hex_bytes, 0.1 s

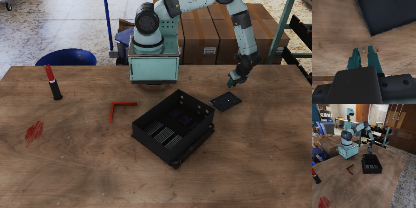R 416 857 1100, -14 93 35, -93 0 -37, 19. Camera 897, 0 67 74, 100 0 0

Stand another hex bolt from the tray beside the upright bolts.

8478237CE80C78283DCC1
